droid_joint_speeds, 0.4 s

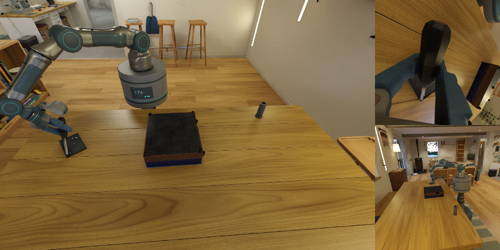R joints 41 71 57 12 85 -54, 510 -350 822, -26 50 -83, -6 85 53, 31. Torso joints 208. Base. Camera 1224 226 1467, -74 7 -67, 7 100 2

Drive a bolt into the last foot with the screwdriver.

[0.11, 0.48, -0.82, 0.33, 0.82, 0.24, 1.00, 0.000, 0.000, 0.000, 0.000]
